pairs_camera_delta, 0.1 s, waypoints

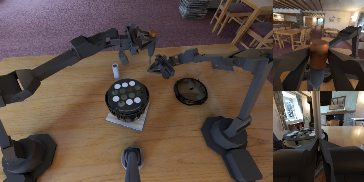R 67 -105 647, -90 37 -22, -43 -72 54, 2. L 67 -213 500, 97 -15 19, 24 79 -57, 31. Head -6 54. Camera 659, 0 -59 -81

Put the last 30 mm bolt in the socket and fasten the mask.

R: position x=+1 y=+0 z=+0 rotation rx=-0.5 ry=+0.1 rz=-0.3 grip=-1 | L: position x=+0 y=+0 z=-1 rotation rx=+0.2 ry=+0.5 rz=+0.0 grip=-4 | head pan=+0.7 tilt=+0.0
